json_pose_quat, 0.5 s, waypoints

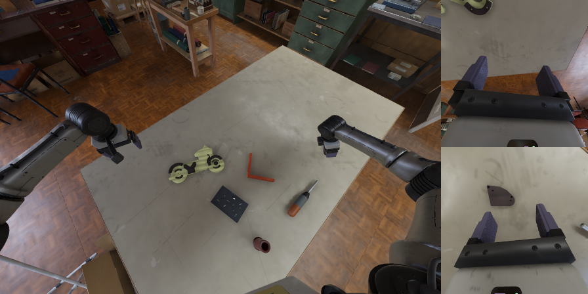R 406 -633 75, -24 -42 -88, -92 38 6, 74. L 570 260 233, 0 0 -100, -14 99 0, 91. Base. Head -16 62. Camera 222 -18 733, 45 -13 -88, -27 -96 0
{"right": {"position": [0.406, -0.633, 0.075], "rotation": [0.222, 0.544, -0.802, 0.110], "gripper": 0.074}, "left": {"position": [0.570, 0.260, 0.233], "rotation": [0.001, -0.071, 0.997, 0.000], "gripper": 0.091}, "base": [0.000, 0.000, 0.000], "head": [-0.275, 1.082]}

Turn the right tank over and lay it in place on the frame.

{"right": {"position": [0.414, -0.682, 0.037], "rotation": [0.252, 0.515, -0.804, 0.160], "gripper": 0.071}, "left": {"position": [0.570, 0.261, 0.233], "rotation": [0.002, -0.071, 0.997, 0.001]}}
